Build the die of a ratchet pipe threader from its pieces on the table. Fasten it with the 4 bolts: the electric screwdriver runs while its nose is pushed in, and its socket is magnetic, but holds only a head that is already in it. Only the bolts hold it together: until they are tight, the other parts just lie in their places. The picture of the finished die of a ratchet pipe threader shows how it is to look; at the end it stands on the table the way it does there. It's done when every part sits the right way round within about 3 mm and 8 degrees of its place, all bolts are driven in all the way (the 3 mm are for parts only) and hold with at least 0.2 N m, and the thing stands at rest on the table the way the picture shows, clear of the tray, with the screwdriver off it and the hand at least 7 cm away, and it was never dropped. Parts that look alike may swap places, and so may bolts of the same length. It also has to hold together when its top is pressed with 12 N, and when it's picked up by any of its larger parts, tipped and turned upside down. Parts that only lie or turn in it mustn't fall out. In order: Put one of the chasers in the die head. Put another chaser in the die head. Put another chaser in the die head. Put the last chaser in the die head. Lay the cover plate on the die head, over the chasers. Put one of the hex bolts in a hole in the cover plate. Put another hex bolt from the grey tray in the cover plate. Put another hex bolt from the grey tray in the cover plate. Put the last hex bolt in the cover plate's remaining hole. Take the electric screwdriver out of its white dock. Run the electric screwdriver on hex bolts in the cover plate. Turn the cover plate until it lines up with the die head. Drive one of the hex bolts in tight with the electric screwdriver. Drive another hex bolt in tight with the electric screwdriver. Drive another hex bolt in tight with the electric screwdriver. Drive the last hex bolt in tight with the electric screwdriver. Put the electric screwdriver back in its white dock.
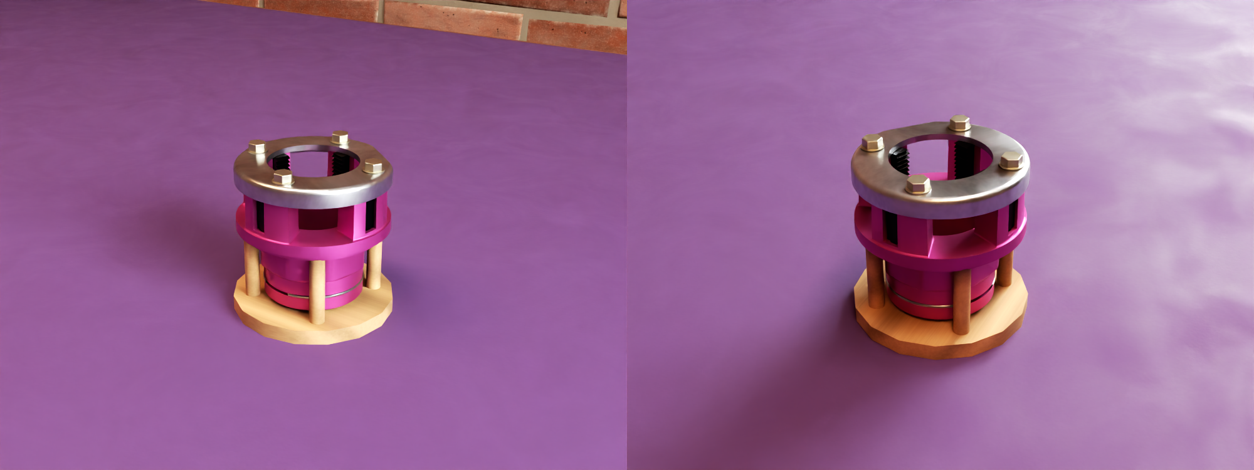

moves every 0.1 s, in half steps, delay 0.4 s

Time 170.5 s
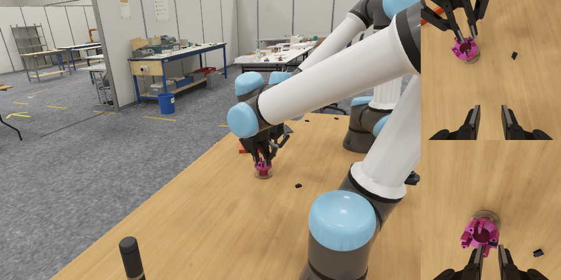C523 R550624502483597482596512476022 L539614462513596523573506432031

R536476583507500493500 L561548526487524510500
R533480583507500493500 L550548521490518507500
R530482580507500493500 L534548514494512503500
R529484576506500494500 L521544510497506500500
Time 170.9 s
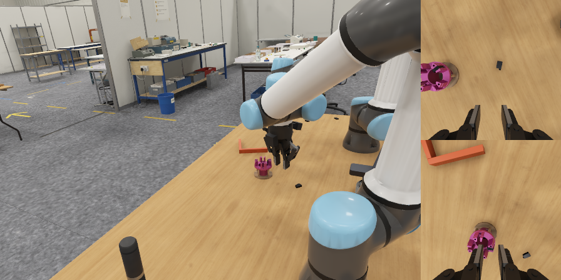C523 R556614517485598485596511476022 L557623470505600507555504416031

R529482570506500494500 L511536506
R529482562 L504526501
R525484555504500496500 L501514499
R519486544
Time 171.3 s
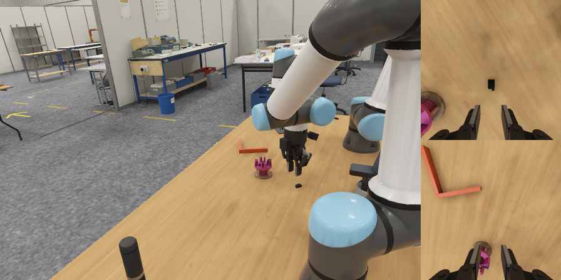C523 R563610534489599489597508476030 L567633474500600500544500410031

R514488531 L499500501500502500500
R509490520
R504494510
hold
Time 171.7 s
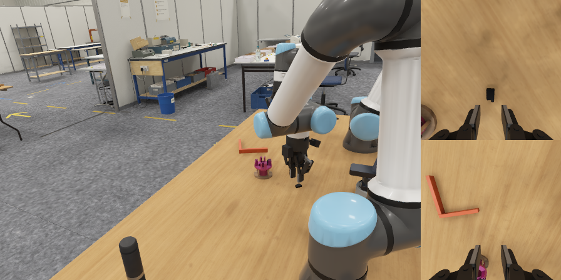C523 R569606547491599491597507476030 L568638474500600500543500410031

hold
hold
hold
hold
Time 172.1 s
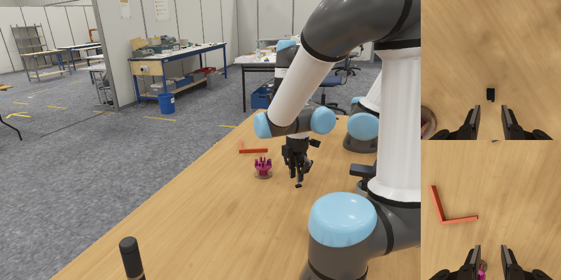C523 R571604551491599491597506477030 L568638474500600500543499410031

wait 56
L500508500
L499518501500502500500
L500526503
L500526503500502500500
L500524500
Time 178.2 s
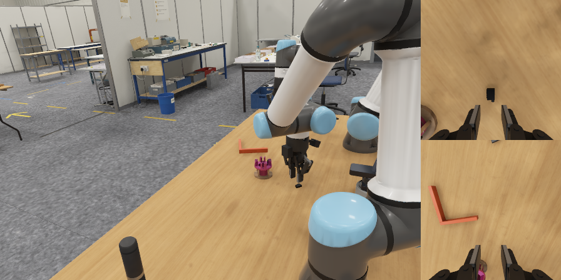C523 R571605551492599491597506476030 L568639474500600500543499410031

L499518499501502501500
L499510499
L500504500
hold
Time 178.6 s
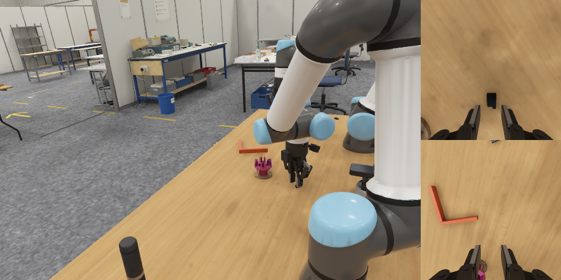C523 R571605551492599492597506476030 L568644475500600499541499409031

L501500499501500499479
hold
hold
L500500500500500500494
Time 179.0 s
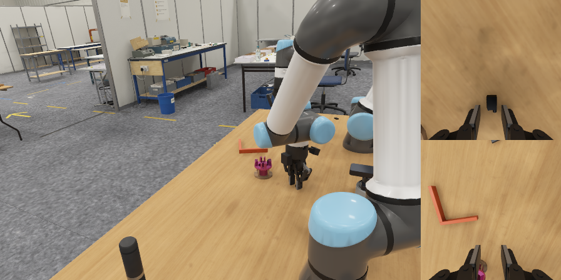C523 R571605551492599491597506476030 L567646475500600500541500409031

hold
hold
hold
hold
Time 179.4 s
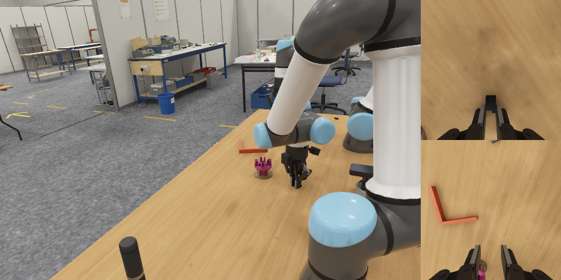C523 R571605551492599491597506476030 L568646474500600500541500409013

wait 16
R497498497 L499496501
R490494485 L499480501
R484490470499504501500 L494462503501498496500
R477486455493510507500 L487446507507496487500
R468480441487520513500 L479436513515494476500
R461476428479530519500 L463428520524492462500
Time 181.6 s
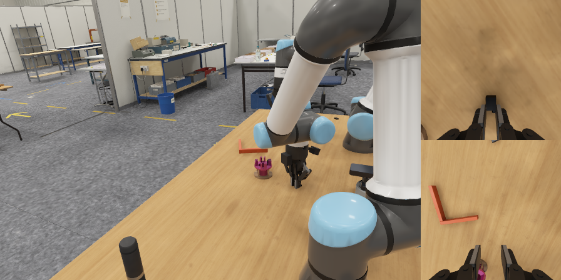C523 R570604549492599491597506477030 L567644475500600501541500409013

R457472418472538523500 L451424524529490450500
R455466414468542524500 L442422527532490445500
R455462414463542523500 L435424529532490445500
R455464417461538523500 L432428535529490445500
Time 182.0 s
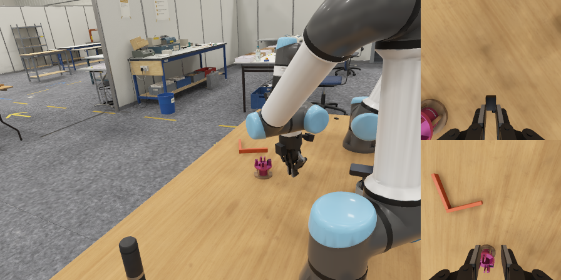C523 R563600537481597484592511462030 L562630477517598513545503411013

R457472421461534520500 L435434537528492446500
R458478428465528516500 L442442536525494452500
R463486438470522513500 L448452533519494460500
R468496449479516510500 L454462530512496473500
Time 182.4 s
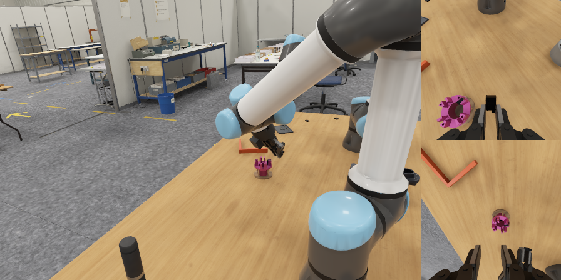C523 R553592518459586470573511433029 L549613484552577537554504416013

R476504462487508507500 L465474527507498484500
R480510475 L482486524504500493500
R483512486 L496496521
L502500513
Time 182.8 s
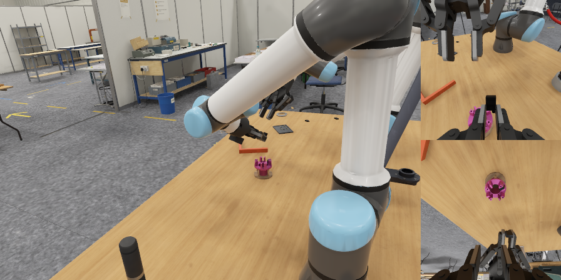C523 R545589504446575462559502419030 L537602491568554550558500419013

hold
hold
hold
hold
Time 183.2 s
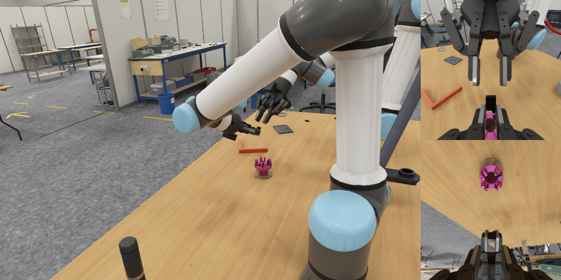C523 R542591500444573461558501419030 L535600495570551550558500419013

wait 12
R499500499500500500496
R496506496
R494512494500502500500
R491514494
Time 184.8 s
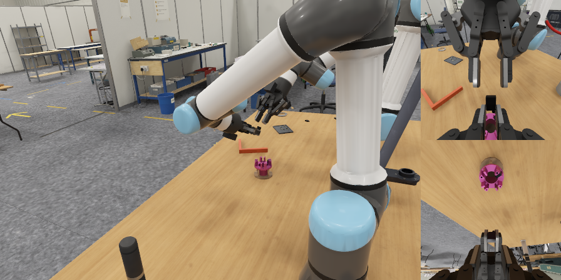C523 R542591500444573460558501419030 L535600495570551550558500419013

R490512493
R491510494501500501500
R494506497
hold
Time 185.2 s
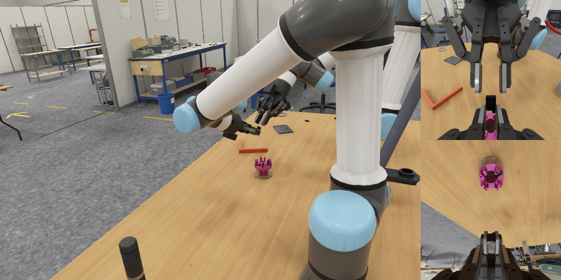C523 R541593499444573461558501418026 L535600495570551550558500419013

hold
R500500500500500500484
hold
hold
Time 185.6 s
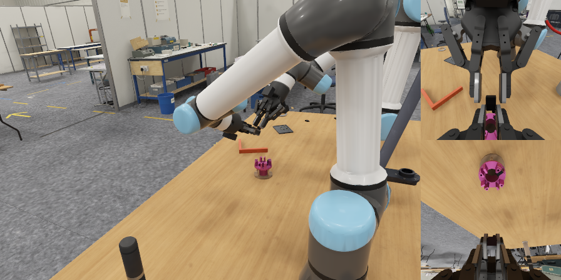C523 R539594498443573461558502418026 L535600495570551550558500419013

R500500500500500500494
hold
hold
hold
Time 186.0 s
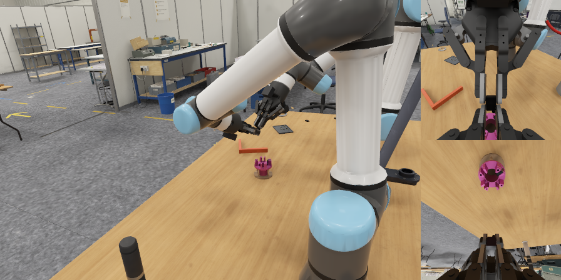C523 R539594498444573461558502418014 L535600495570551551559500419013

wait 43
L500500500500500500514
L500500500500500500511
hold
hold
L497498497
L489494492
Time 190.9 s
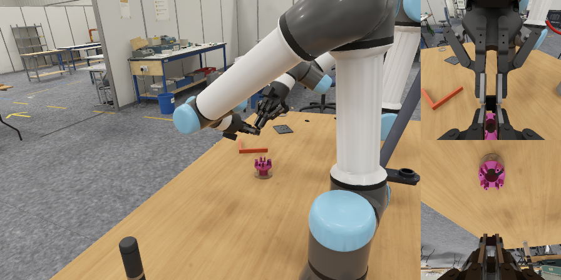C523 R539594498444573461558502418013 L535600495570551551559500419029

L483488489
L480486489
R499506499 L477484483499500501500
R497518494500502497500 L467484471497500503500
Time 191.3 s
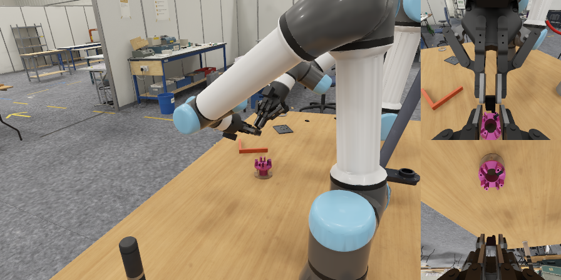C523 R539594498444573461558502418013 L534600495570551551559500419024

R497530489503508491500 L461488454493502510500
R498538487505524477500 L460502432485502521500
R501542487508538466500 L464514417476500530506
R503540486511544463500 L471522410473500536500
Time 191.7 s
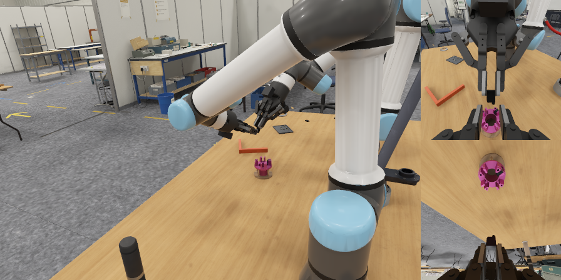C523 R539595498444573461558501418013 L529597491569551551559500419024

R503538486512550465500 L477526410473502536500
R501538487515552467500 L482524418478500531500
R500538489518552470500 L485520429480500526500
R501538493520552474500 L485516441485500519500
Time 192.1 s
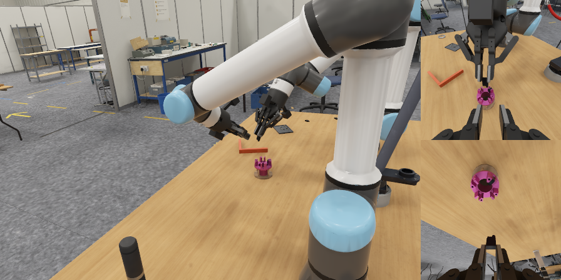C523 R539604495452584475539495408013 L521598475559568543559500419031

R503538497521548479500 L487514453492502511500
R503538500518542484500 L490508468
R503536500515530490500 L493506479497500503500
R501530499507514496500
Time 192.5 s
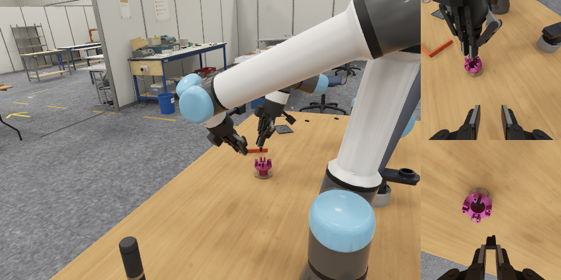C523 R539613493470595502500502400013 L518603458544584532559500419030

R501522499501504499500 L500500497
hold
L500500500
hold
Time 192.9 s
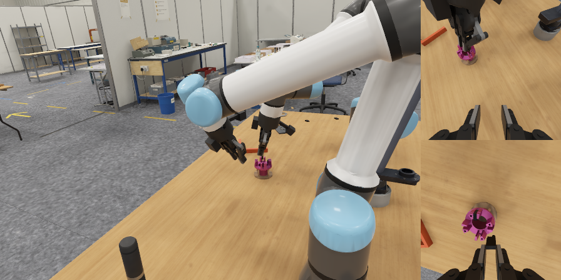C523 R539621492483596521474516405013 L516604452540587530559501419030

R500500500
hold
hold
hold
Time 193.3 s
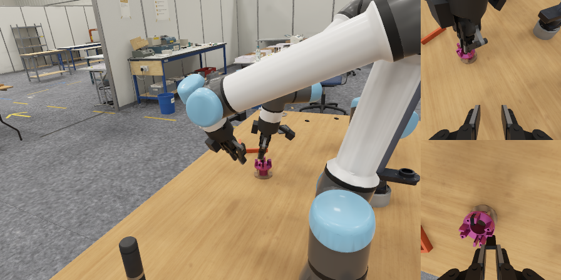C523 R540623492483596521473516405013 L516604452540587529559500419030

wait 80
R500502500
R500506500500502500500
R501510501500504500500
R501510501
R500508503
R500504503
R501502504
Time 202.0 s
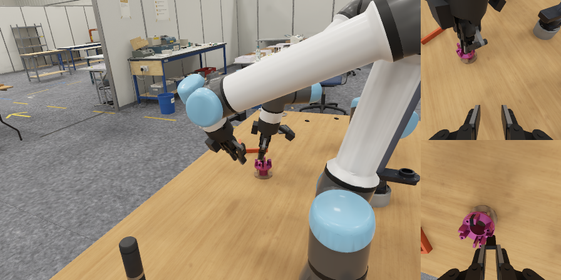C523 R540624492484596521472516405013 L516604452540587529559500419030

R501500504
R501500504
R501502504
R501504504
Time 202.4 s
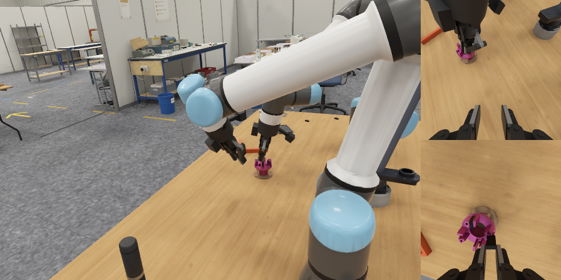C523 R540625493484596521471516405013 L516604452540587529559500419030

R500506503
R501508501
R501510501
R499510501
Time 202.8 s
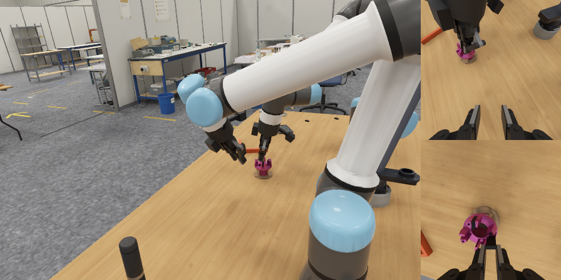C523 R540625494484596521471516405013 L516604452540587529559500419030

R499510501
R499510501497500500500
R499510501
R499508501499500501500
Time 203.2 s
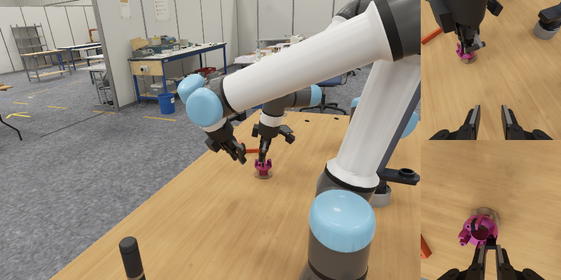C523 R540628494484596521471516405013 L516604452540587529559500419030

R499506499499500501500
hold
R499504496
hold
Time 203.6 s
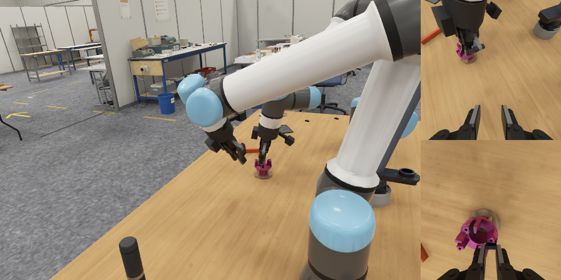C523 R540630495484597520471514405013 L516604452540587529559500419030

R500504497
R500502497
hold
R501504499
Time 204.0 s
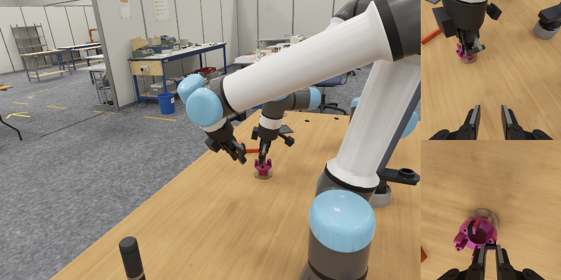C523 R540630494484597519471514405013 L516604452540587529559500419030

R501504501
R501504501
hold
hold
hold
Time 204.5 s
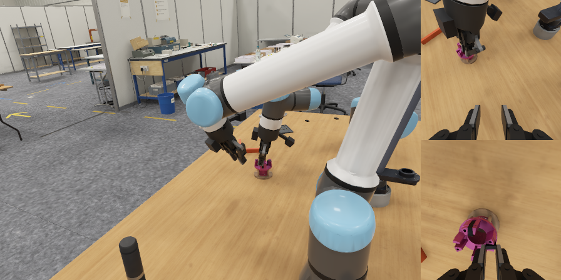C523 R540630494483597520471514405013 L516604452540587529559500419030

hold
hold
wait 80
R500502500500500500514
R500502500500500500508
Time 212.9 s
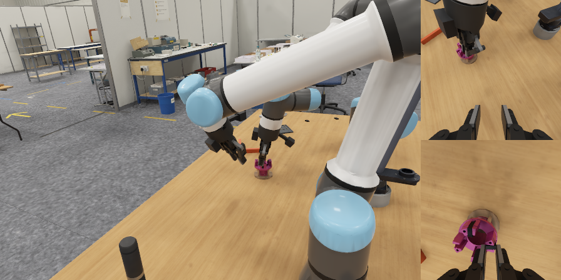C523 R540630494483597519471514405013 L516604452540587529559500419030

hold
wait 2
R501498504
R504496510
R504488507
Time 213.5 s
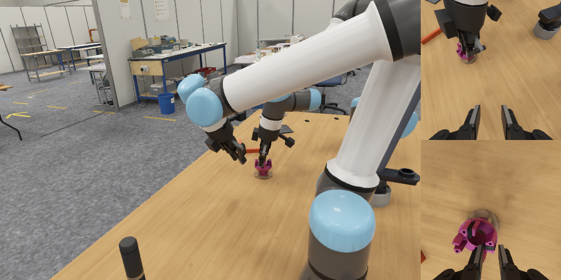C523 R540631494483597519471514405022 L516604452540587529559500419030

R506478500
R514470511
R526468528500502500500
R537472551499506499500
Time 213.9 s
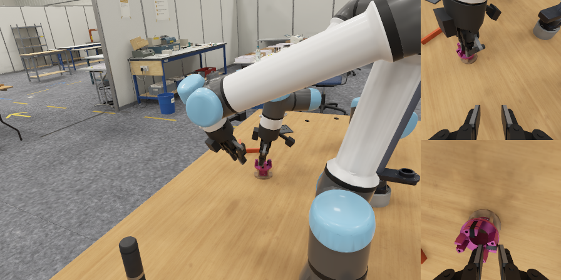C523 R541630495483597519471514405022 L516604452540587529559500419030

R547480572499508499500
R553486583497510500500
R557488587494514500500
R559492589496518499500
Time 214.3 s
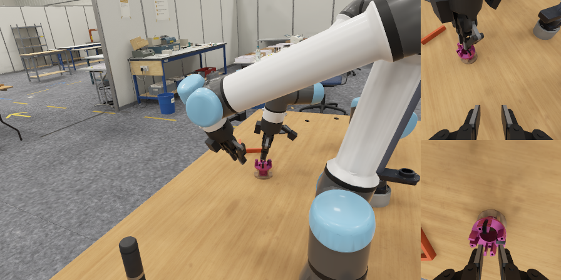C523 R545624500483597519470513405022 L516604452540587530559500419030

R560498590496520499500
R559500589494522497500
R557498590494522497500
R557498590496522499500
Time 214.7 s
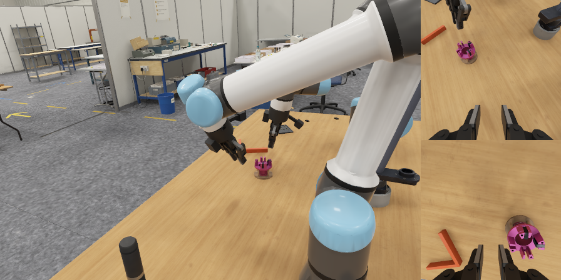C523 R557621518484597516462509408022 L516604452540587530559500419030

R557500590496522499500
R556502589496520499500
R556504591496520496500
R556504594496522496500
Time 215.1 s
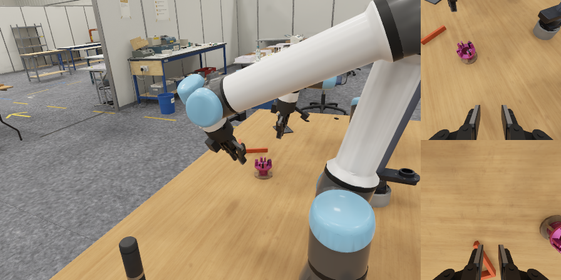C523 R569620538487598513448505415022 L516604452540587530559500419030

R556506594497522497511
R557508593497522497500
R560506593496522496500
R559504594496522496500
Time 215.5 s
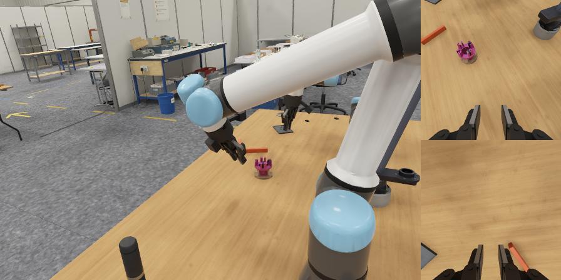C523 R582621558490599511436502423022 L516604452540587530559500419030

R559506591496522496500
R557508590496522496500
R553510591497522497500
R552512593497522497500
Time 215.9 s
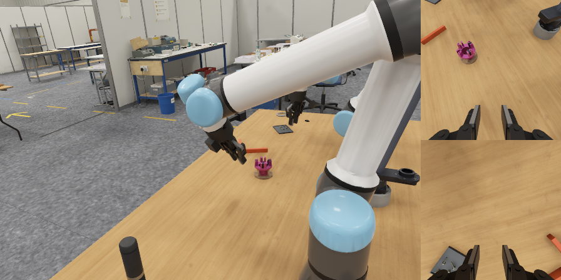C523 R594622578492599508424499435033 L516604452540587530559500419030

R555512596497520494500
R555512593497520494500
R553514594499522496500
R553518591499520496500
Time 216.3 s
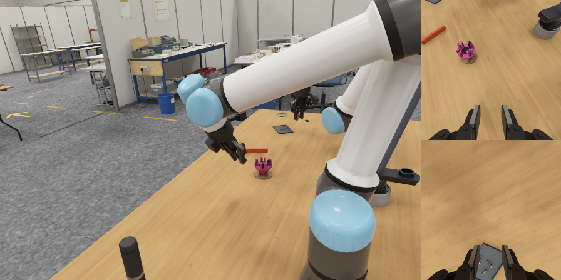C523 R606624598495600505414498448033 L516604452540587530559500419030

R553522589499516496500
R550522583499512496500
R546522573500510497500
R536524560501508499500
